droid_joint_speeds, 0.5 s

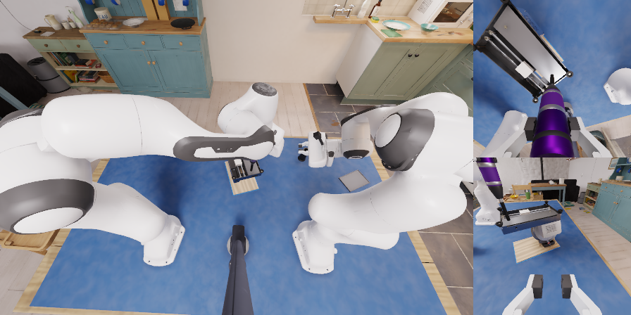R joints -22 -4 2 156 74 81 -151, 426 -300 226, 16 95 -27, 99 -17 -1, 22. L joints 31 -13 27 128 6 64 29, 312 -54 352, 0 1 -100, -42 -91 -1, 37. Camera -89 3 901, 55 2 -83, 4 -100 0

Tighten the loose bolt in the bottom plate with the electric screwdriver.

[0.00, 0.00, 0.00, 0.00, 0.00, 0.00, 0.00, 0.73, 0.00, -0.01, 0.00, -0.01, 0.00, 0.02, -0.01, 1.00]
